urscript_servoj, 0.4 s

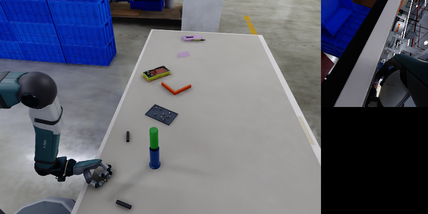R joints 80 83 119 -95 -71, 118 -460 765, -43 -80 -42, 86 -50 8, 6, tips 17 32 106, 18 63 108, 6 43 74. Torso joints 710. Base. Camera -297 -730 1551, 74 10 -66, 14 -99 0
servoj([1.3881, 1.4411, 2.0756, -1.6558, -1.2339])
rq_move(238)
set_thumb([0.017, 0.032, 0.106])
set_index([0.018, 0.063, 0.108])
set_middle([0.006, 0.043, 0.074])
set_torso([0.710])
set_base([0.000, 0.000, 0.0000])

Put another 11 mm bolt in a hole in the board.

servoj([1.3885, 1.4431, 2.0729, -1.6538, -1.2336])
rq_move(255)
set_thumb([0.018, 0.037, 0.106])
set_index([0.018, 0.058, 0.108])
set_middle([0.006, 0.043, 0.075])
